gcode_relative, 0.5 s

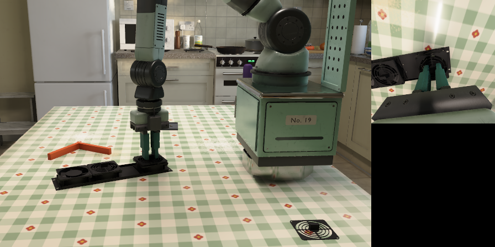R 358 -14 45, -1 0 -100, -93 -35 1, 17. Camera 362 1009 400, -10 -96 -25, -100 10 1

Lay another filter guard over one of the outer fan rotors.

G91 G1 X0.2 Y0.5 Z-4.2 A0.0 B0.0 C0.0 S13.2
